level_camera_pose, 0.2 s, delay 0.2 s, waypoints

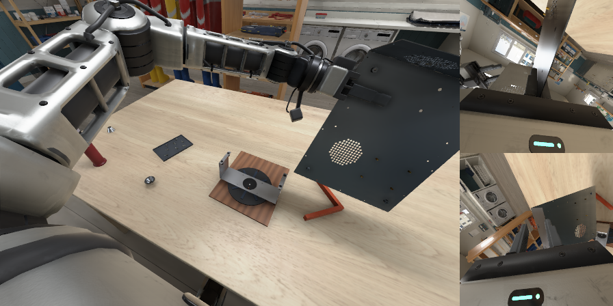R 427 50 167, 30 69 65, -45 71 -54, 34. L 296 155 306, 91 19 -36, 28 34 90, 1. Base. Head 25 45. Camera 503, 0 71 71, 100 0 0
R607513292530569565455571446034 L574539326591519464528534590001 B500500500 E500500

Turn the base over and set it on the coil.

R609516287528575560449565443034 L564539328591516462536515592000 E499500
